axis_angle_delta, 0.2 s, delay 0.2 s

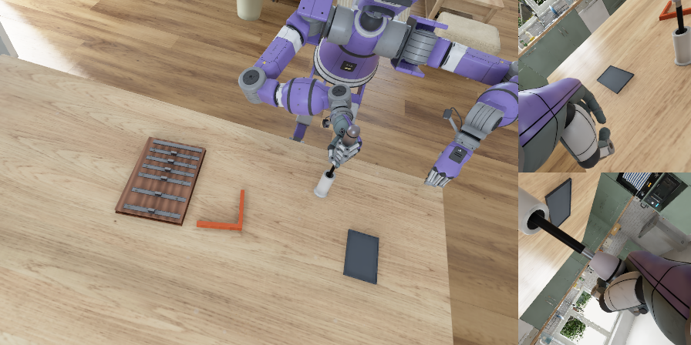R 628 -23 224, 90 -43 -5, 42 90 -4, 0, tips 35 64 102, 20 38 68, 5 37 67, -9 34 62. L 522 290 143, 0 0 -100, -94 34 0, 1, tips 17 -35 106, 19 -59 108, 6 -44 74, -10 -40 66. Base. Camera 1228 -155 902, -59 -5 -81, -26 96 13

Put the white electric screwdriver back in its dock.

right position: 0.1 0.1 -3.1; rotation: -0.36 0.60 0.72 0.7; thumb: 0.0 0.1 -0.1; index: 0.1 0.8 -1.1; middle: 0.0 0.7 -0.8; ring: -0.1 0.8 -0.7
left position: 0.0 0.0 0.0; gripper: 0.1; thumb: 0.0 0.0 0.0; index: 0.0 0.1 0.0; middle: 0.0 0.0 0.0; ring: 0.0 0.0 0.0
